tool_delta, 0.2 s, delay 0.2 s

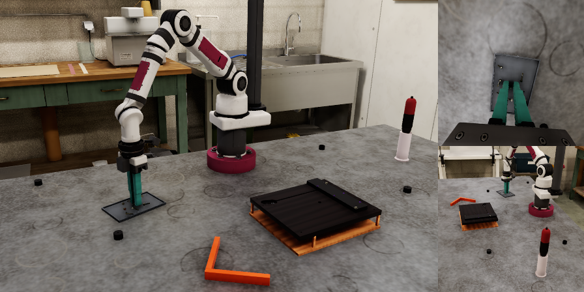R -233 519 997, 0 100 0, 72 0 -70, 10. Camera 537, 0 34 94, 100 0 0

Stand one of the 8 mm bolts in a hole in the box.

R500500504500500500490
